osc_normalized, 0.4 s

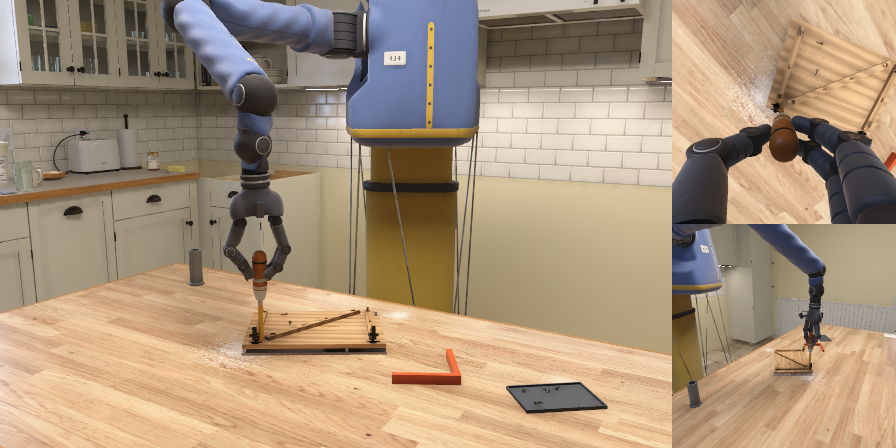R 824 -306 187, -3 2 -100, -39 92 3, 18, tips 0 -25 175, 15 18 177, -15 14 176. Base. Camera 2032 17 523, -97 -13 -19, -13 99 0

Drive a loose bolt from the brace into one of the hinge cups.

[0.004, -0.007, 0.007, 0.000, 0.000, 0.000, 0.96, 0.000, 0.000, 0.000, 0.000, 0.000, 0.000, 0.000, 0.000, 0.000, 0.000, 0.000, 0.000]
